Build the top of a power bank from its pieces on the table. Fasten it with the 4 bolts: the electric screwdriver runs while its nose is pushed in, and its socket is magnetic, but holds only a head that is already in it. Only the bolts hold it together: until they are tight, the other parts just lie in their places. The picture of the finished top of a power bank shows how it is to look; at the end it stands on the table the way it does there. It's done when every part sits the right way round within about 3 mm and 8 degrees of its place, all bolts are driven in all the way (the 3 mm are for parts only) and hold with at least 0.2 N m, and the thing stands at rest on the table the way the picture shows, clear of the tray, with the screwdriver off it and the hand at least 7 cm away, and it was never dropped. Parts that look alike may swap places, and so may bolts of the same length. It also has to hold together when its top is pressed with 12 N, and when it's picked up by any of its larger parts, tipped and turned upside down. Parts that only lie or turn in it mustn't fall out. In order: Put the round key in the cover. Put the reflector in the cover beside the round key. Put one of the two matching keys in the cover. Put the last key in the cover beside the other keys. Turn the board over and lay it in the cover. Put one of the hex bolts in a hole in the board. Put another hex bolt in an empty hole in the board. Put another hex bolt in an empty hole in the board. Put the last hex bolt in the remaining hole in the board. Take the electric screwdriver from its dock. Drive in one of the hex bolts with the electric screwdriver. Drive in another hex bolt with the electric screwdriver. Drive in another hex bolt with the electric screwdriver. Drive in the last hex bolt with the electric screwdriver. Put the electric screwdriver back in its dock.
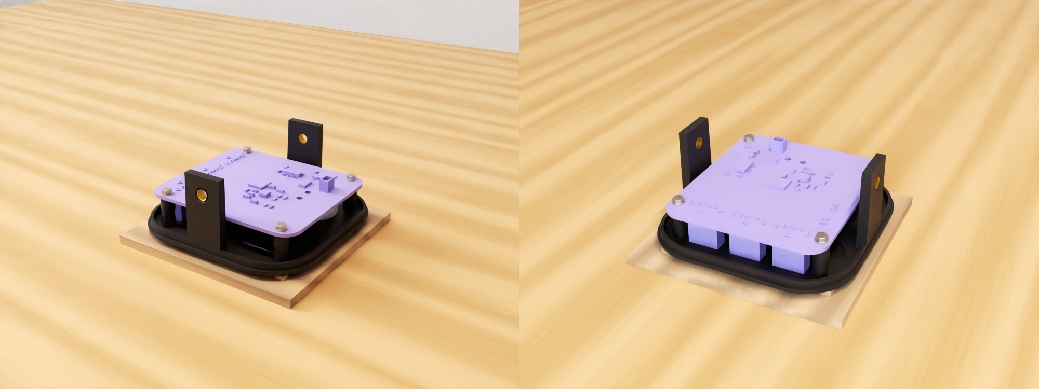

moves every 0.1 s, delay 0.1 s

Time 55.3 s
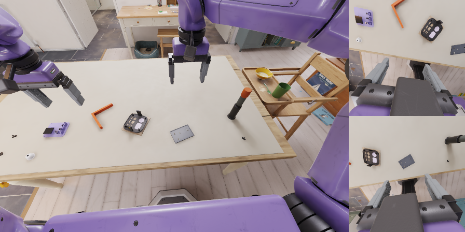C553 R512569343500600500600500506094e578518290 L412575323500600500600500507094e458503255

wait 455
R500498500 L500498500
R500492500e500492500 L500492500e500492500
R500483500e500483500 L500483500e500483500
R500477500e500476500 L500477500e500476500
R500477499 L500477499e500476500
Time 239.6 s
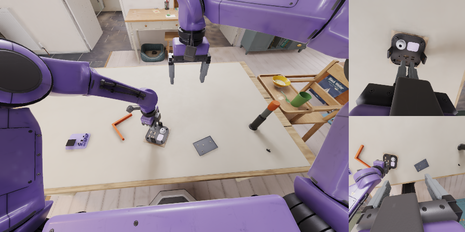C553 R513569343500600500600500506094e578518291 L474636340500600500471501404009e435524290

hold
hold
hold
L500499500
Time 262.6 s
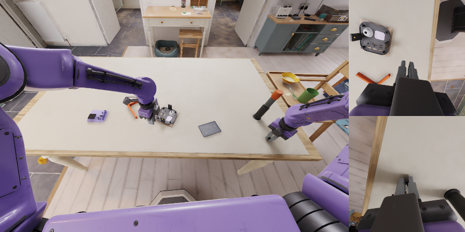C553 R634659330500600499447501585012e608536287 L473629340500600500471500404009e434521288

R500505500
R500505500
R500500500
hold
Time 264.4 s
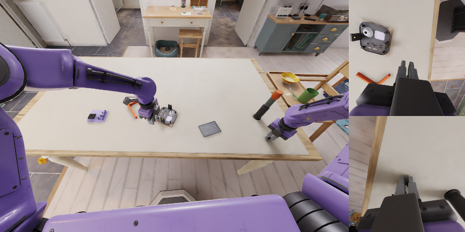C553 R634659330500600499447501585012e608536287 L473629340500600500471500404009e434521288

hold
hold
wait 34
R501496499
R501490499
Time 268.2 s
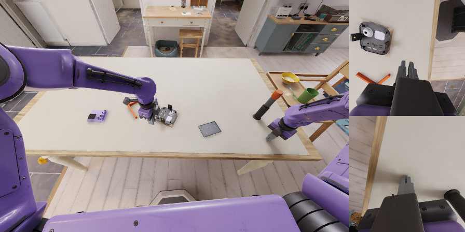C553 R633659330500600499447501585002e608536287 L473629340500600500471500404009e434521288

R501479499
R500467500
R500455500
R500445501
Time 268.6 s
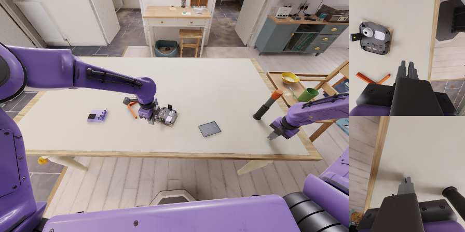C553 R634653330500600499447500585002e607531284 L473629340500600500471500404009e434521288

R500439499
R500436499
R499438499
R500441500e484473478
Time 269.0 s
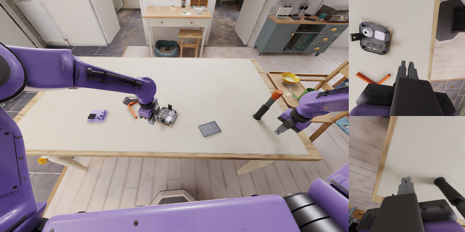C553 R634635330500600500447500585002e603521276 L473629340500600500471500404009e434522288

R500451501
R500462500
R499475500
hold
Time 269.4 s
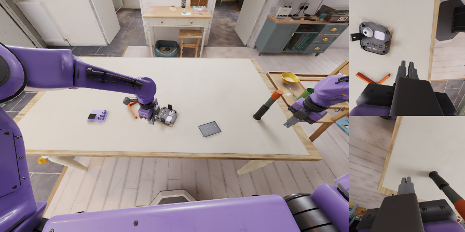C553 R634621330500600499447501585002e599515272 L474629340500600500471500404009e434521288

hold
hold
hold
hold
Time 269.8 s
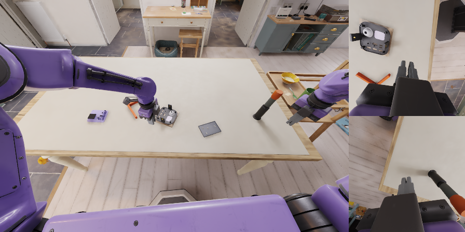C553 R634618330500600499447501585002e599515271 L473629340500600500471500404009e434521288

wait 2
B500500501
R497500503500499500500 L497500499500499500500 B500500510
R490500512500497500500 L489500497500497500500 B500500526
R478500524500494500500 L477500494500495500500 B500500545
R466499536500492499500 L465500491500492500500 B500500560
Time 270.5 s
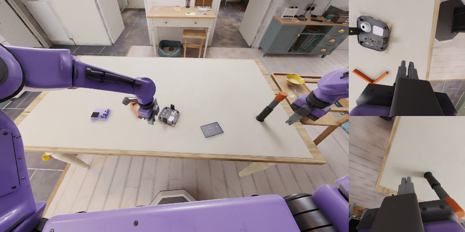C553 R632618332500600499446500584002e599515270 L472629340500600500472500404009e434521289

R460499540500491499500 L461500490500491499500 B500500570
R462499537500491499500 L464500489500491500500 B500500574
R471499527 L473500490 B500500572
R484500514e492502510 L486500493 B500500565
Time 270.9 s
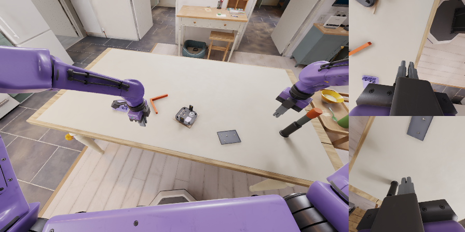C553 R622618342501600498439502579002e597516275 L462629337501600500481500402009e430519286

R499500501501500501500 L499499498500500500500 B500500554
R514500487501503501500 L513499504500503500500 B500500538
R527500474501506501500 L526500508500506500500 B500500519
R537500463500508500500 L536500511500508500500 B507500503
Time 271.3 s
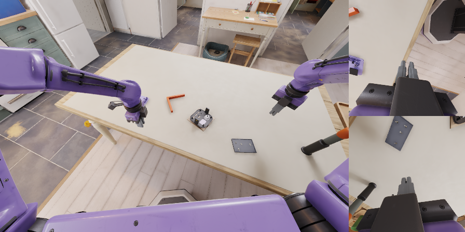C553 R623618342501600499439501579002e596516278 L462629337501600500480500402009e428518284

R541501458500509500500 L541499511500509501500 B521500494
R536502462499509500500 L537500511500509500500 B538500490
R526503474499507500500 L528502512499507500500 B550499488
R516502484499505500500 L518504510 B557499487
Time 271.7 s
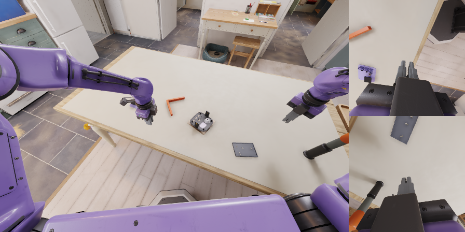C552 R633618331500600500446500584002e598515272 L473629340500600500471500404009e433521289

R510500488499503500500 L511502505500503500500 B556499488
R505499492 L505499500 B549500491
R502499495 B535500492
R498498500500499500500 L498498496500499500500 B518500495
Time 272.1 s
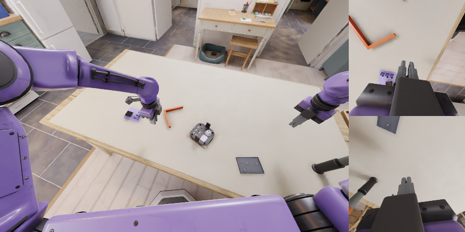C553 R635618327500600499449501586002e599514268 L476629340500600500469500405009e435522288

R496498502 L495498496
R494498503501498500500 L494498495
R494498504 L494498496501499500500
R495500506 L495500499
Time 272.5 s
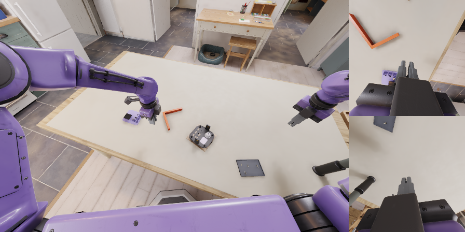C552 R634618330500600499447500585002e599515271 L474629341500600500470500405009e435522290

L497501501500499500500
L498501501
hold
hold
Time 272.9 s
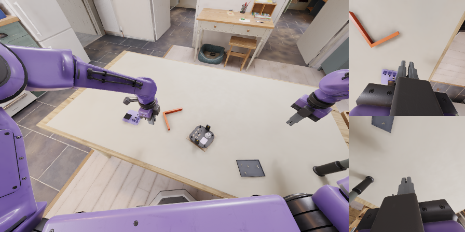C553 R634618330500600499447501585002e599515271 L474629340500600500471500404009e434521288

hold
hold
L500500500
hold
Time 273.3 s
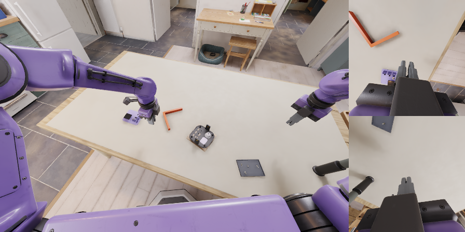C553 R634618330500600499447501585002e599515271 L473629340500600500471500404009e434521288

hold
hold
hold
hold
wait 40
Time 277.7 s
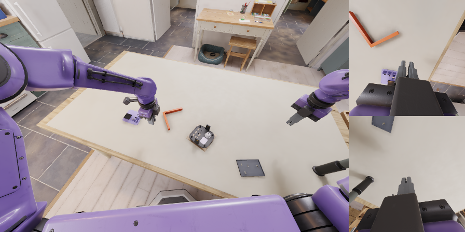C553 R634618330500600499447501585002e599515271 L473629340500600500471500404009e434521288

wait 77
R498500500
R490501500500497500500
R479503500500495500500
R464505500500491500500
R451507500500488500500
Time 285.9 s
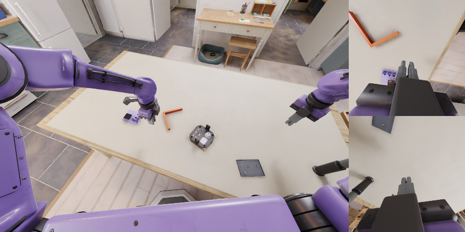C553 R631619330500600499446501584002e598514271 L473629340500600500471500404009e434521288

R439508500500484500500
R431510500500481500500
R427511500500479501500
R424512500500478501500
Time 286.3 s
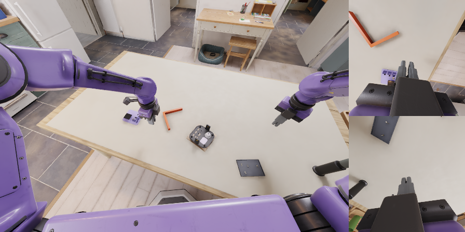C553 R613621331501600499432501574002e592511271 L473629340500600500471500404009e434521288

R423511499500477501500e475493508
R423510499500476501500
R423510500500475501500
R423510501500473501500
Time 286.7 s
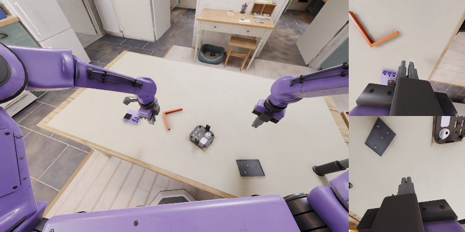C553 R591625331501600499417501556002e584509274 L473629340500600500471500404009e434521288

R424511503500471501500
R425512503500469501500
R425514502500466501500e473506521
R424516500500463501500
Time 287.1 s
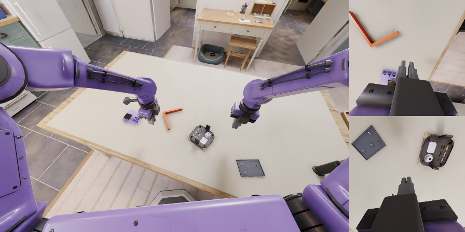C553 R568628332501600499404501529002e577509279 L473629340500600500471500404009e434521288

R425519499500457501500
R429520499500451501500
R439518501500446501500e497520528
R453516503500442501500e518528529
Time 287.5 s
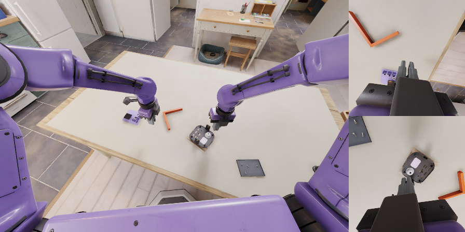C553 R547633332501600499401501486002e570513287 L474629340500600500471500404009e434521288

R473519506501444502500e538537531
R490526508501450502500e546544530
R500533509501463501500
R504538507501477501500e523539525
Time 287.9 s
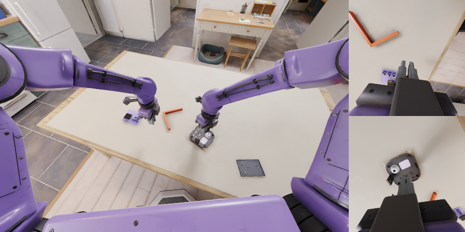C553 R538638333501600499421500439002e578521294 L474629340500600500471500404009e434521288

R503536505501488500500e513533520
R501530503
R501520501
L500500500
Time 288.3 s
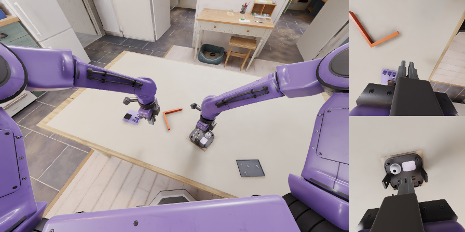C553 R538649335500600500434500424002e583532301 L474629340500600500471500404009e434521288

hold
hold
hold
hold
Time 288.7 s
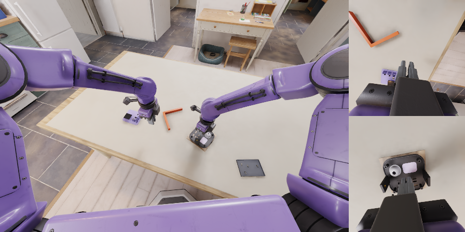C553 R539652335500600500435500424002e583534302 L473629340500600500471500404009e434521288

hold
R500500500
hold
hold
hold
hold
hold
hold
hold
hold
R500500500
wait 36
R501502501501501500500
R502504502501503501500
R502507502
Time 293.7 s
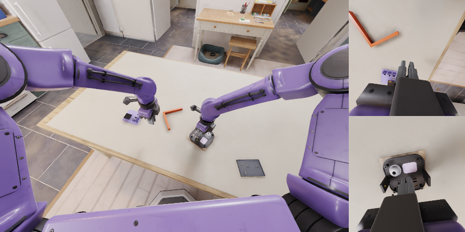C553 R539652335500600501434500425002e583534302 L473629340500600500471500404009e434521288

R501508502
R500509501
R500509500
R500508500
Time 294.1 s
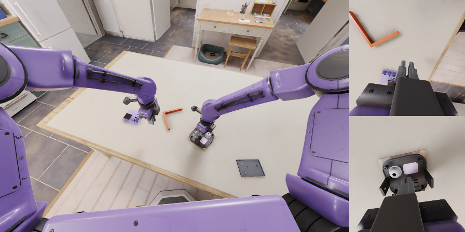C553 R539655336499600501433500426002e583535303 L473629340500600500471500404009e434521288

R500506500
hold
R500503500
R500502501
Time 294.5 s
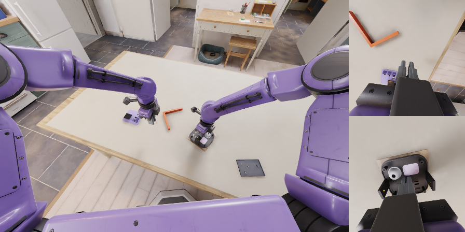C553 R539656336499600501433500426002e582536304 L473629340500600500471500404009e434521288

hold
R499501500
R499501500
hold
R500502500
hold
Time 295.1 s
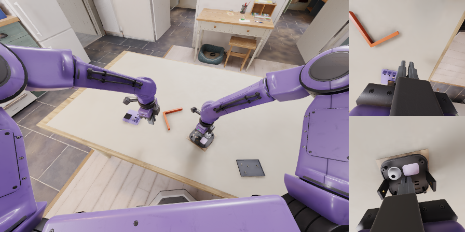C553 R539657336499600501433500426002e582536304 L473629340500600500471500404009e434521288

hold
hold
R500501500
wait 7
Re493496500
hold
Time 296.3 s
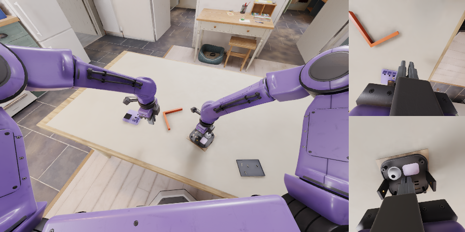C553 R539657336499600501433500426002e582536304 L473629340500600500471500404009e434521288

hold
hold
hold
hold
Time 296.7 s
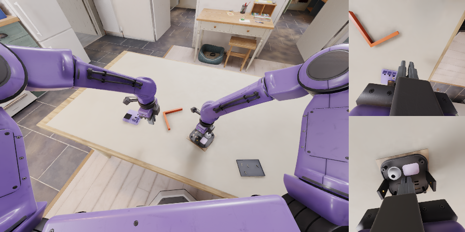C553 R539657336499600501433500426002e580535304 L473629340500600500471500404009e434521288

hold
hold
hold
hold
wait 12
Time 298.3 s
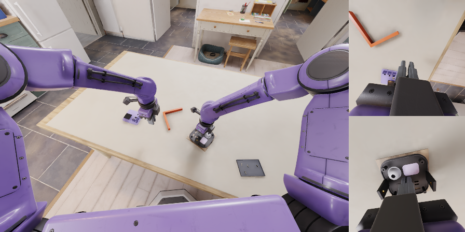C553 R539657336499600501433500426002e580535304 L473629340500600500471500404009e434521288

hold
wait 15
R500501500500500500514
R500501500500500500508
hold
